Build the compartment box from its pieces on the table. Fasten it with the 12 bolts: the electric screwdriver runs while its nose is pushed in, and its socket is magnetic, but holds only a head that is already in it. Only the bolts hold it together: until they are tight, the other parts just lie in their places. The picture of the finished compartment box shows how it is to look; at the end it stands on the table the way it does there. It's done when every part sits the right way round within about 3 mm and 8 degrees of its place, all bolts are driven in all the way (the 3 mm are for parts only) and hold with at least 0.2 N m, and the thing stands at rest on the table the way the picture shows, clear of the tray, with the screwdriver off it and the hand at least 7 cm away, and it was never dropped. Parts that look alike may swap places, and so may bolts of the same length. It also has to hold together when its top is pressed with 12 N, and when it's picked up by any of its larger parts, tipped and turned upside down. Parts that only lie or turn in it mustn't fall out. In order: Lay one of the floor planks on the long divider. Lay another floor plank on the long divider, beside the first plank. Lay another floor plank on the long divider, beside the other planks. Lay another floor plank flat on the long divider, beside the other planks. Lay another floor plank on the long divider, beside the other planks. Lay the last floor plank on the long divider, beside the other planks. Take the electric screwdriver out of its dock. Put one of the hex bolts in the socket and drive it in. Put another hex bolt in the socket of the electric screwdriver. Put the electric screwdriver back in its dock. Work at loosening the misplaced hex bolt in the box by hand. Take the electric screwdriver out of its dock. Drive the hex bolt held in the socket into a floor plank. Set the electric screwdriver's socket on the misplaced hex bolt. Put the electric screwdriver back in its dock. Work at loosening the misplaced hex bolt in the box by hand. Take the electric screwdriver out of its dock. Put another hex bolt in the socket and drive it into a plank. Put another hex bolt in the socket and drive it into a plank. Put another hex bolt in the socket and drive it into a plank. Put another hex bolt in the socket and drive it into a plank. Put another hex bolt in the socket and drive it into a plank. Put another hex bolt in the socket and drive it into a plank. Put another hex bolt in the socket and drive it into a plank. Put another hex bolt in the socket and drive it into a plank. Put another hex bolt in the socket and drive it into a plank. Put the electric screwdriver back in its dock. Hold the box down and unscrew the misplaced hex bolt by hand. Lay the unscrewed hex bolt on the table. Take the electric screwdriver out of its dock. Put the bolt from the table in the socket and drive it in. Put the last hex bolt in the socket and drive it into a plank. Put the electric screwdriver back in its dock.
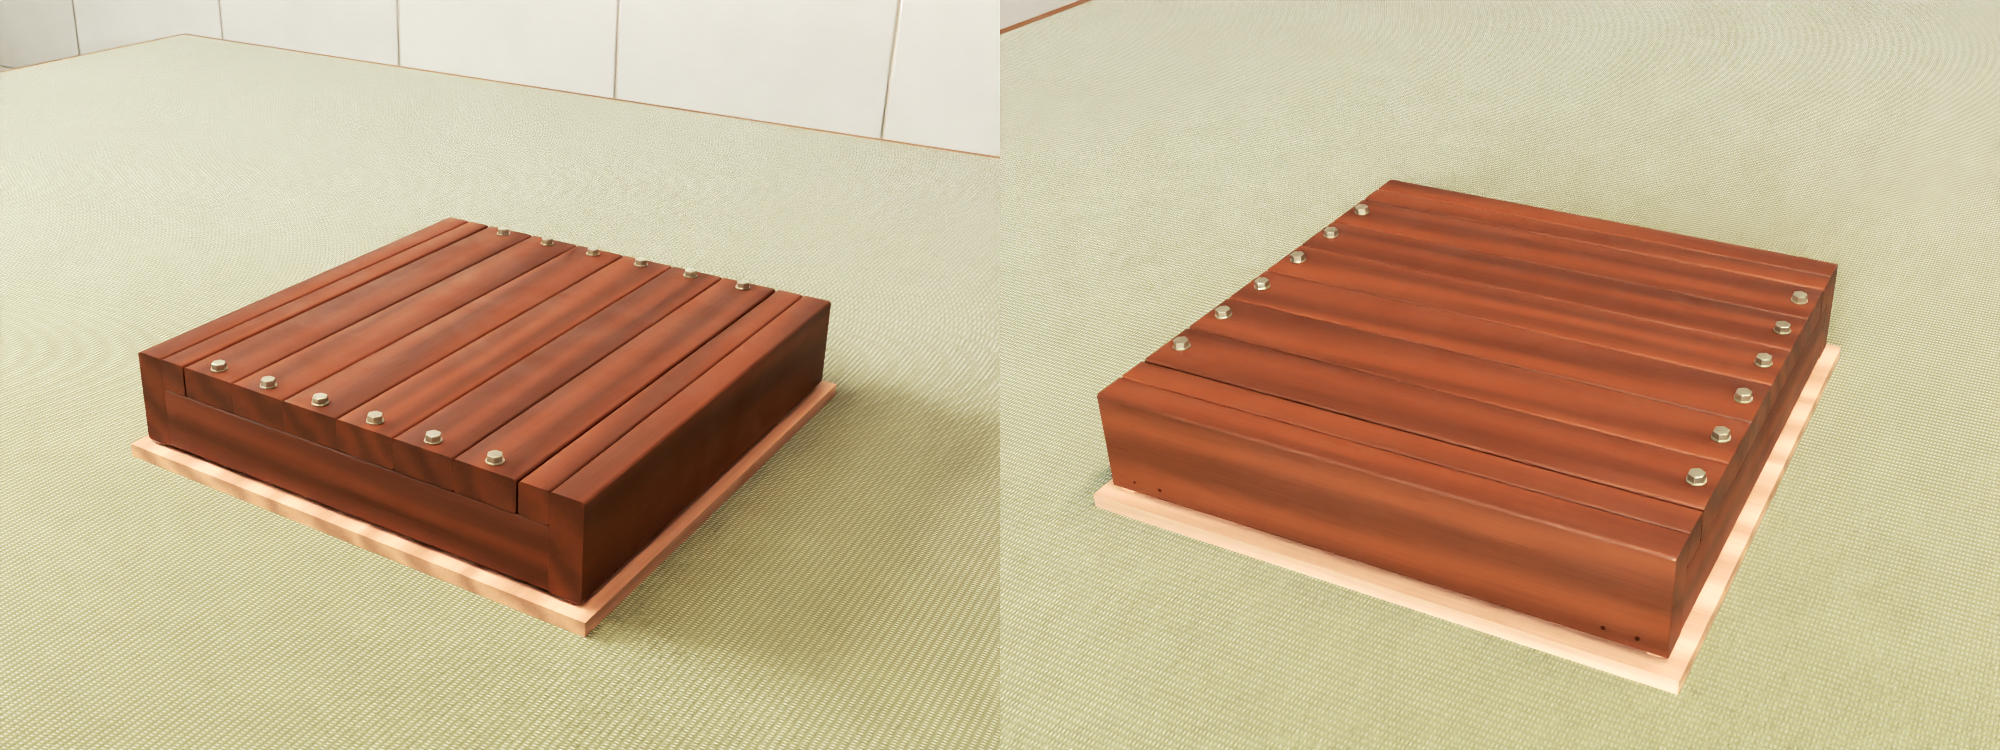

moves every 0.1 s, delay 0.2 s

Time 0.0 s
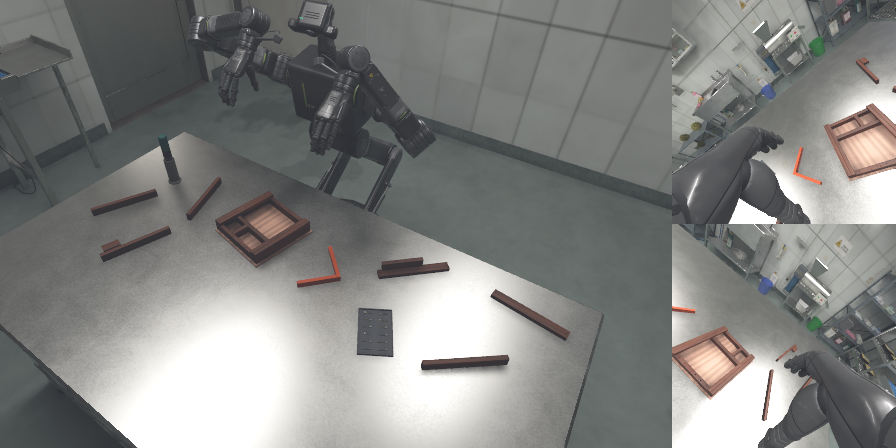C544 R424673578500600500446500416096t515488623i521606624m504606625r487607622l472604602e382651647 L493675517500600500557500582096t515512623i521394624m504394625r487393622l472396602e558685538

R500499502 L500499502
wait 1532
R500495502 L500494502
R501488503499500500500e501496497 L501487503499500500500e500490502
R501479503 L501478504e500482505
R501473504 L501472504e500475507
R500471503e504479500 L500470503e499473507
R499469501e503478497 L500468501e498472507
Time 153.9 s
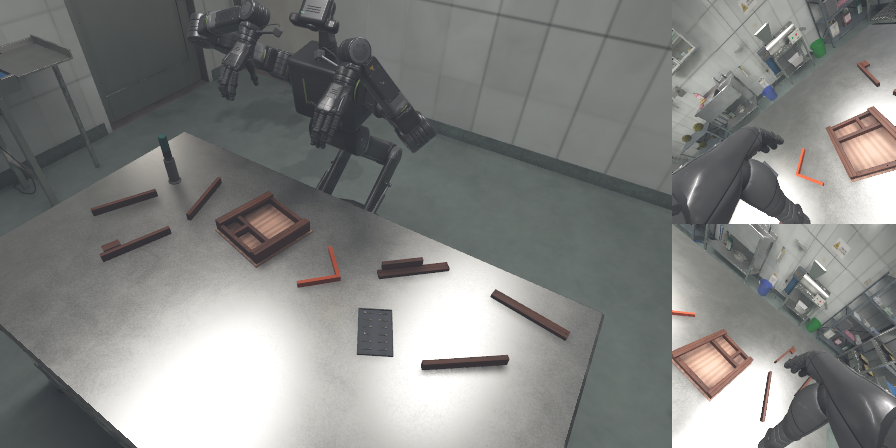C544 R425667579500600499446499416096t515488623i521606624m504606625r487607622l472604602e383648647 L493669518500600499557501582096t515512623i521394624m504394625r487393622l472396602e558681539

R499469500e503475499 L498469499e497472506
R499470500e503472501 L498470499e497473506
R499473500e501475500 L499473500e498476505
R499480500e499481498 L499480501
R499488500500500500500e498488497 L499488501500500500500
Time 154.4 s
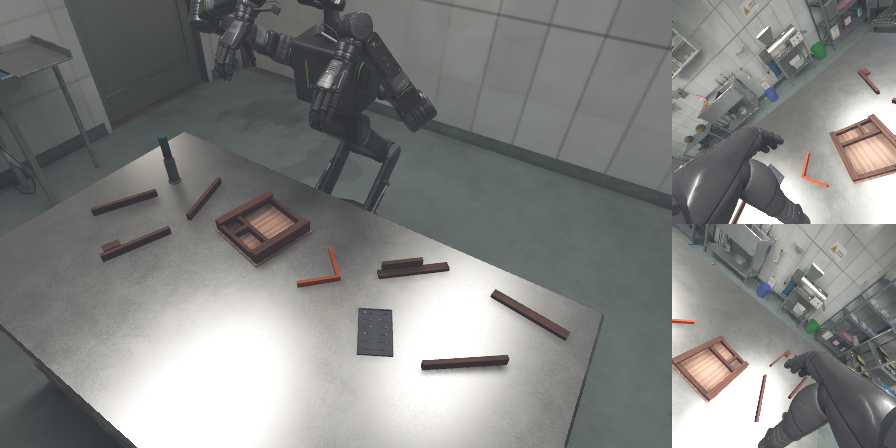C544 R425653579500600499446500416096t515488623i521606624m504606625r487607622l472604602e386636648 L493655517500600500557500582096t515512623i521394624m504394625r487393622l472396602e556666542

L499495500e497498501
Re498500498 L499499500
hold
hold
hold
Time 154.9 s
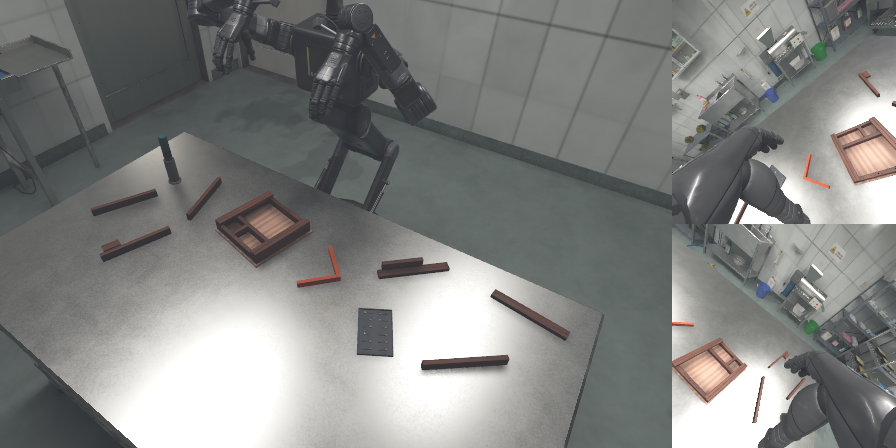C544 R424648578500600500446500416096t515488623i521606624m504606625r487607622l472604602e385630648 L492650517500600500557500582096t515512623i521394624m504394625r487393622l472396602e555661543

hold
hold
R501500501500500498500
R504502500500499495500
R509505499499498490500
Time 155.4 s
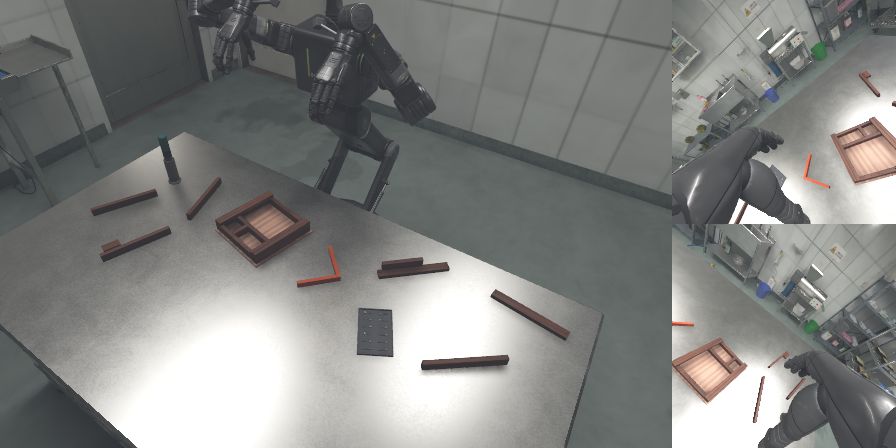C544 R425648578500600500446500416096t515488623i521606624m504606625r487607622l472604602e385631648 L493649517500600500557500582096t515512623i521394624m504394625r487393622l472396602e555662543

R515506499498498486500e494509502
R519507500498499481500
R524506500498499476500e491514503
R529505501499499471500
R532501503500499466500e489520504
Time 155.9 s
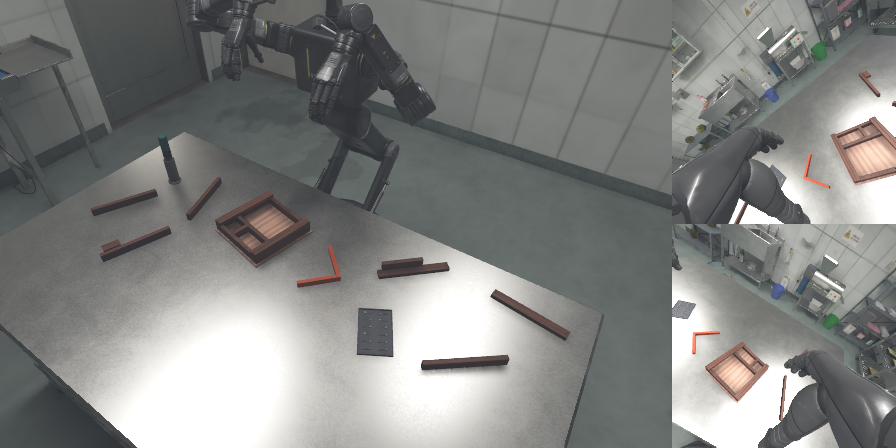C544 R433651577524597498449511415096t515488623i521606624m504606625r487607622l472604602e383635648 L493649517500600500557500582096t515512623i521394624m504394625r487393622l472396602e555662543

R534495504501501461500
R534487506503502456500e488526507
R532479509506504452500 Le501499500
R525469511509505448500e487530511
R517459511511506445500
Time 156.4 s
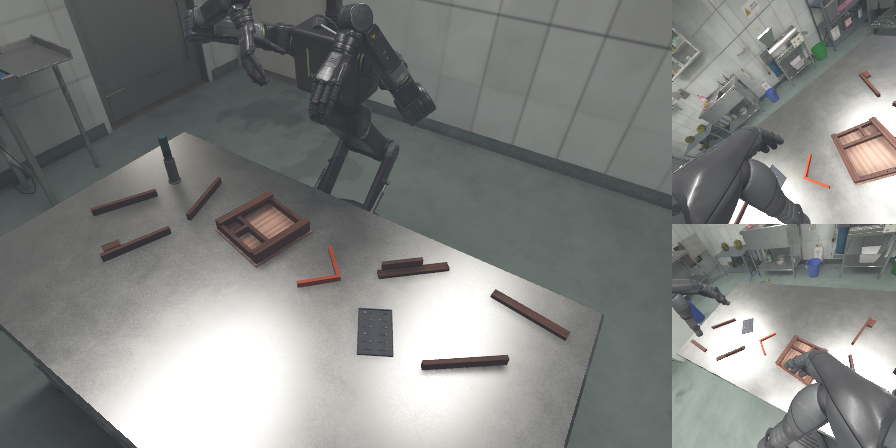C544 R452648578579561500466543416096t515488623i521606624m504606625r487607622l472604602e378646649 L493650517500600500557500582096t515512623i521394624m504394625r487393622l472396602e555662543

R505453510515507442500e488534515
R490449508519507440500
R473446505523506437500e491535519
R457450501526505436500
R442457497527504435500
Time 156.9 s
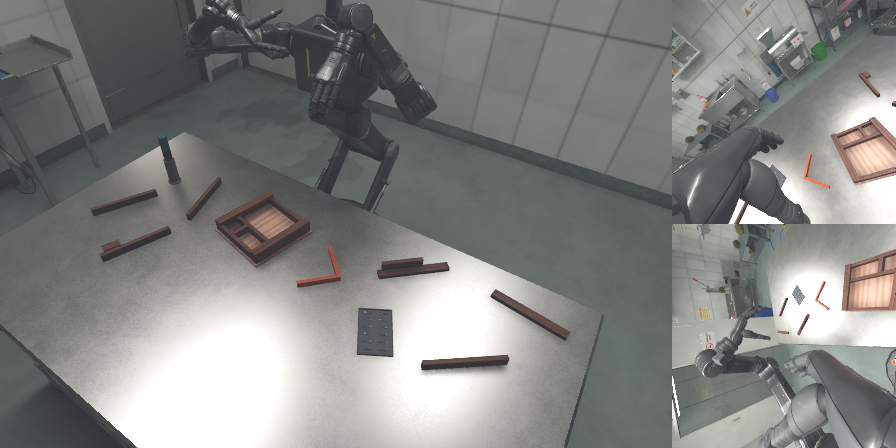C544 R457622583594467491520573435096t515488623i521606624m504606625r487607622l472604602e372662656 L492649517500600500557500582096t515512623i521394624m504394625r487393622l472396602e556661543

R428469494529503433500
R418483491530502433500
R412500490530501433500
R410517489530500433500
R414534491528500434500
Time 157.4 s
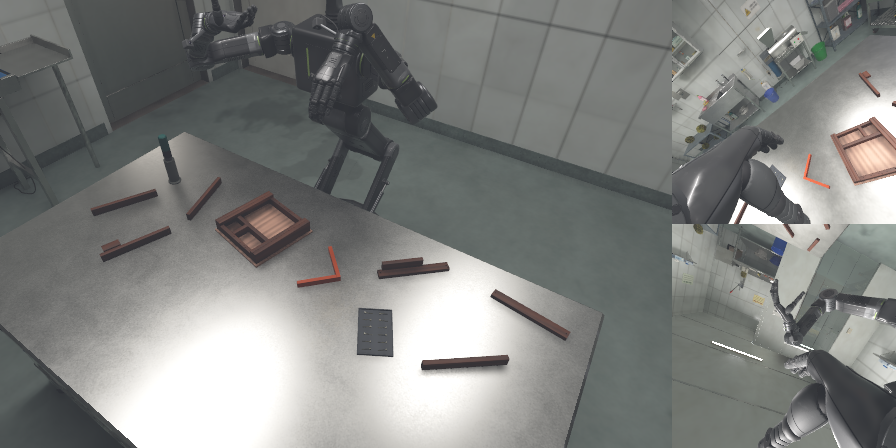C544 R420603577513414450587534463096t515488623i521606624m504606625r487607622l472604602e369679667 L492649517500600500557500582096t515512623i521394624m504394625r487393622l472396602e556661543

R422547494526501437500
R431559498525503440500e503519526
R442565502524505443500
R454571507522506446500
R465572512521507450500
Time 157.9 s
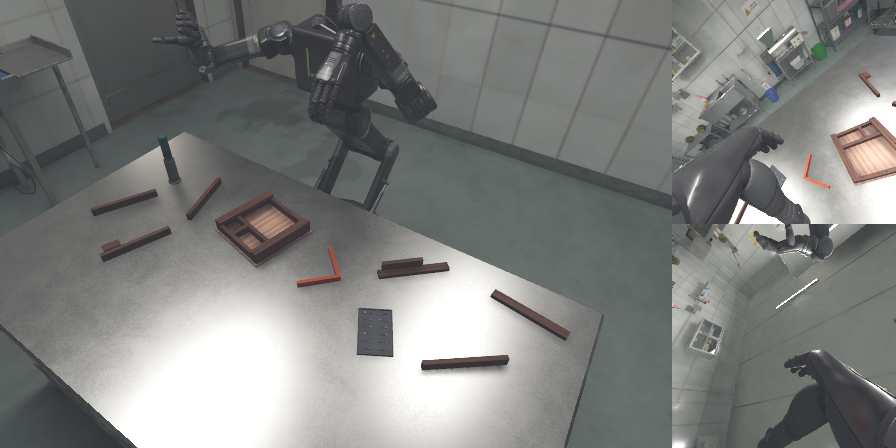C544 R376628572443479421577451458096t515488623i521606624m504606625r487607622l472604602e369690683 L492649517500600500557500582096t515512623i521394624m504394625r487393622l472396602e556661543

R475572517520507453500e505508522
R484568521520508457500
R492563524519509462500e505506517
R498558526518509466500
R503550526516508470500e504503514
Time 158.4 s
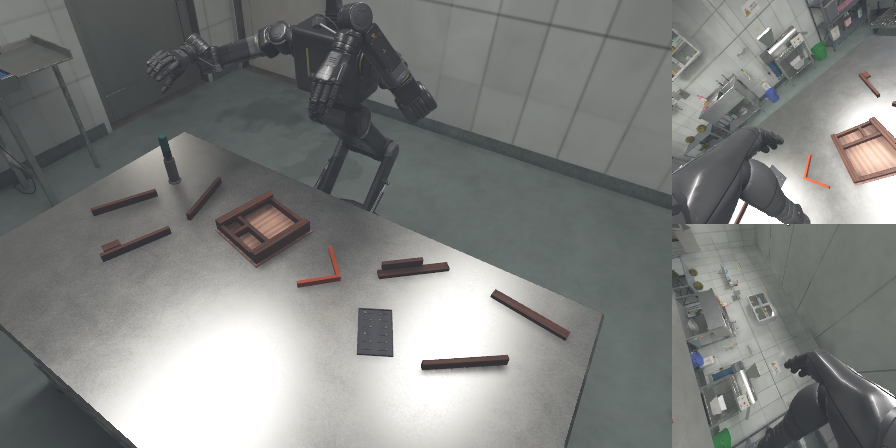C544 R361668579449557435516432428096t515488623i521606624m504606625r487607622l472604602e371695694 L492649517500600500557500582096t515512623i521394624m504394625r487393622l472396602e556661543

R505543525515508474500
R508537524514507478500e502501509
R508529521512506482500
R508522518510505486500 L501499501
R506515514508504490500e501500504
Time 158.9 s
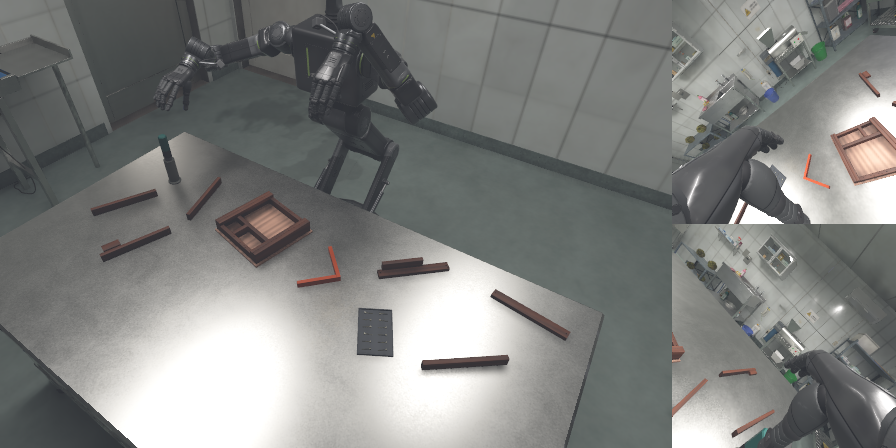C544 R363694593478589461476456413096t515488623i521606624m504606625r487607622l472604602e373696702 L492649517500600500557500582096t515512623i521394624m504394625r487393622l472396602e556661543

R504509510505503494500
R503505505503502496500
hold
R501499501
hold
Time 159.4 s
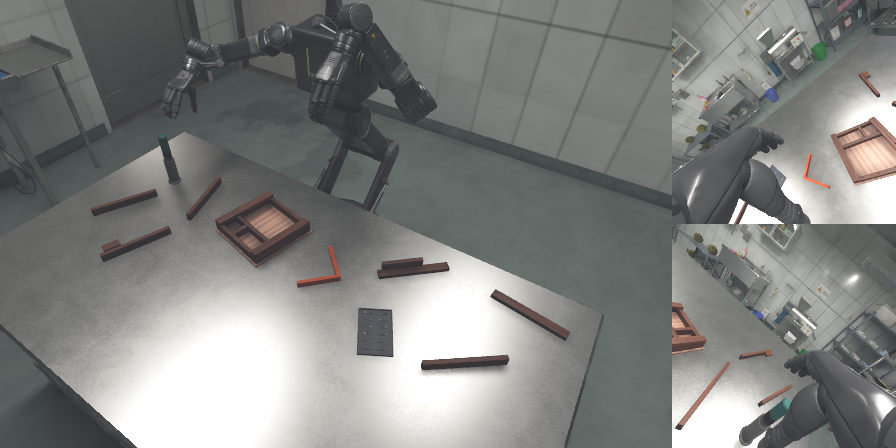C544 R366700599489595471466469411096t515488623i521606624m504606625r487607622l472604602e373696705 L492649517500600500557500582096t515512623i521394624m504394625r487393622l472396602e556661543

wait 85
Le506494502
Re501501500 Le514488504
Le518484506
Re499503499 Le517485506
Le516483507
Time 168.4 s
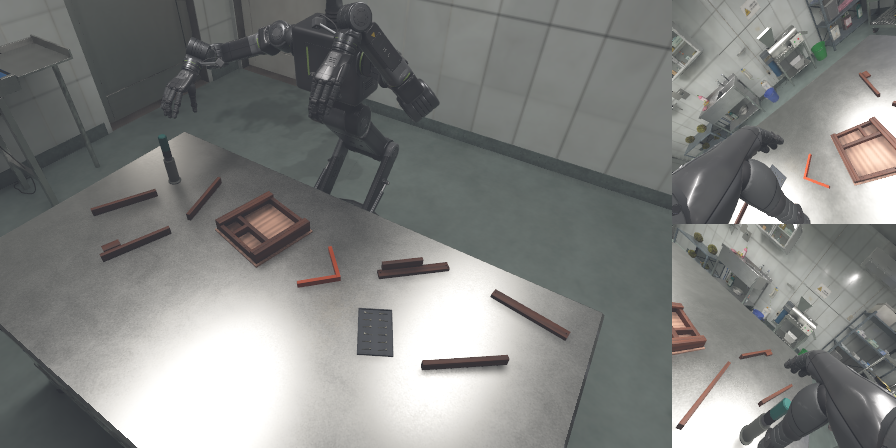C544 R366700599489595471466469411096t515488623i521606624m504606625r487607622l472604602e374696705 L492649517500600500557500582096t515512623i521394624m504394625r487393622l472396602e559658544

Le513487506
Re500499500
Le504496502
hold
hold
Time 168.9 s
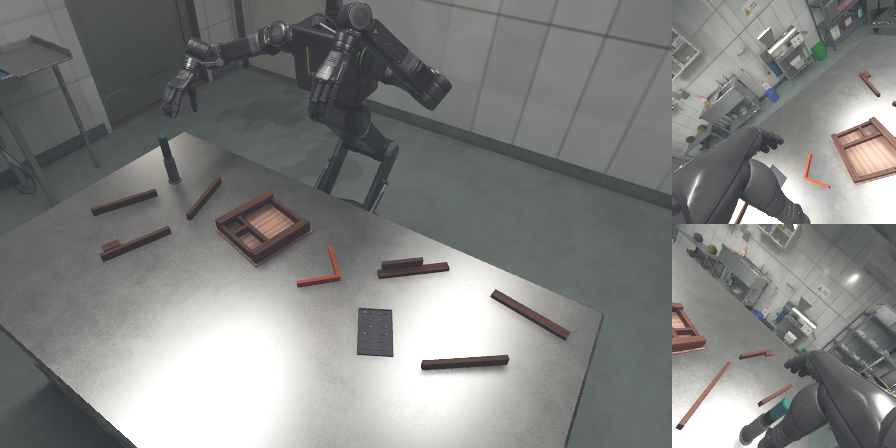C544 R366700599489595471466469411096t515488623i521606624m504606625r487607622l472604602e374696705 L492649517500600500557500582096t515512623i521394624m504394625r487393622l472396602e565652547

hold
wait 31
Lr500502500
Li501500500m501500500r500520501l501508504
Li502500500r501551487l503537506
Li502500500m502500500r502561457l507561486
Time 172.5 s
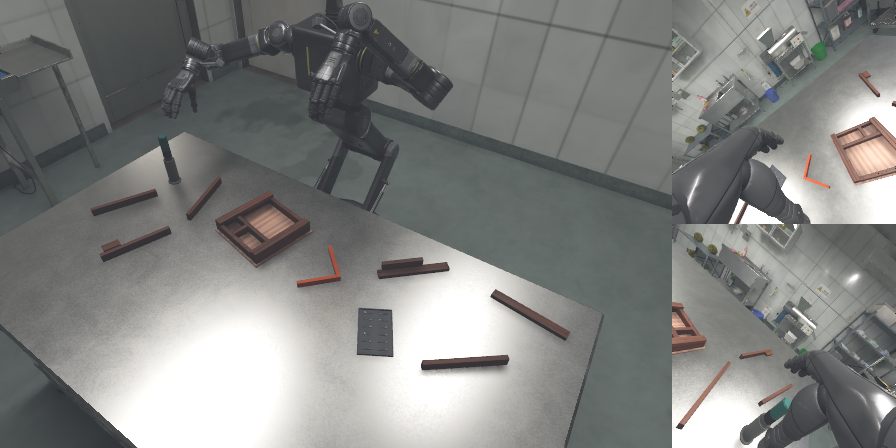C544 R366700599489595471466469411096t515488623i521606624m504606625r487607622l472604602e374696705 L492649517500600500557500582096t515512623i521394624m504394625r487394622l472396602e566651547

Lr502540448l506552460
Ll504524456
Lr501501488l500503472
Lr500500498l500500492
Lr500500498l501500498
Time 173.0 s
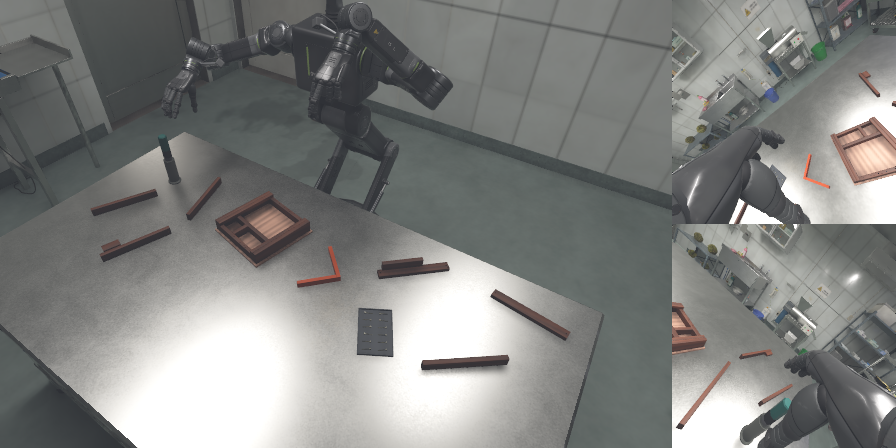C544 R366700599489595471466469411096t515488623i521606624m504606625r487607622l472604602e374696705 L492649517500600500557500582096t515512623i523394624m506394625r490460571l479462571e566651547

Ll501500498
Ri501500500m501500500r500484501l500495503 Lr500500498l500500498
Ri502500500r500456492l502471507 Lr500500498l500500499
Ri502500500m502500500r502439465l507442491 Ll500499499
Rr503454448l507443462
Rr502481457l503469453
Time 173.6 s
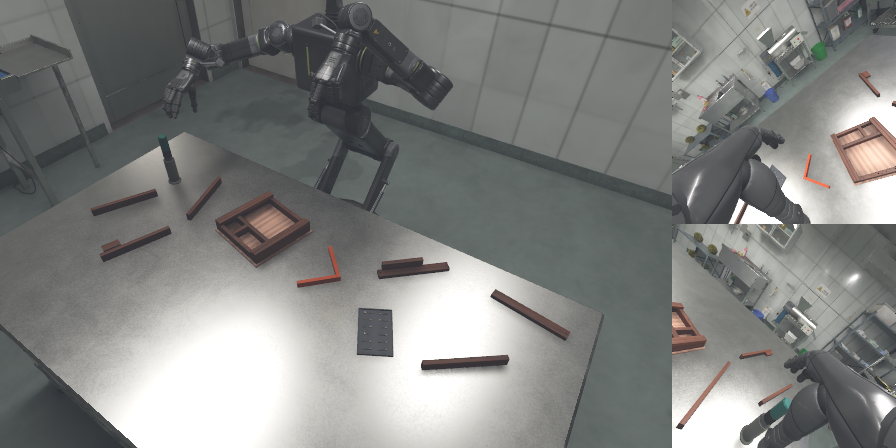C544 R366700599489595471466469411096t515488623i522605624m505606625r487585622l472594607e374696705 L492649517500600500557500582096t515512623i523394624m506394625r490460567l479462560e566651547

hold
Rl500501491
Rr500500498l501500498
Rl501500498 Lt500498500i500505501m500502500
L507504497500497501500t500493501i500510501m500507500
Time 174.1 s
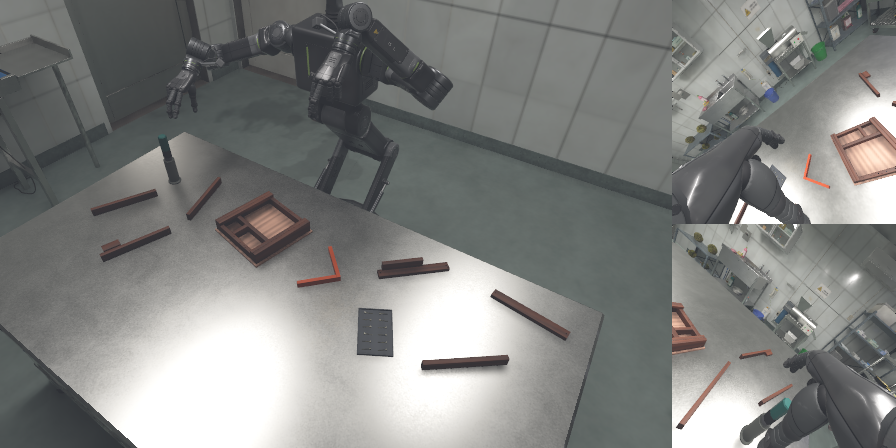C544 R366700599489595471466469411096t515488623i523606624m506606625r490540567l478538562e374696705 L492649517500600500557500582096t515512623i523394624m506394625r490460566l479461559e566651547

L515511493500492502500t500488501i500514501m500512500
Rl500501499 L522517488499488503500t500486501i501512500m500512500
L527521484498485503500t500488500i501511500m500512500
L529525481498483504500t500489500i500511500m500512500
L531528480498482504500t500488500i500512500m500512500
